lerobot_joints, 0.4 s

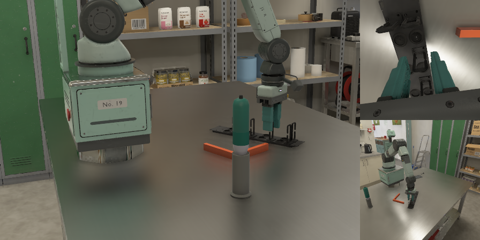R joints 10 55 1 103 -5 23 -127, 470 -103 54, -2 -1 -100, -85 -53 2, 33. Camera -203 -1332 449, 29 92 -26, 95 -31 -3
{"j1.pos": 9.7, "j2.pos": 54.6, "j3.pos": 1.5, "j4.pos": 102.9, "j5.pos": -4.8, "j6.pos": 23.5, "j7.pos": -126.6, "grip.pos": 36}

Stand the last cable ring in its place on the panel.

{"j1.pos": 9.7, "j2.pos": 51.8, "j3.pos": 1.7, "j4.pos": 104.3, "j5.pos": -4.9, "j6.pos": 24.8, "j7.pos": -126.2, "grip.pos": 36}
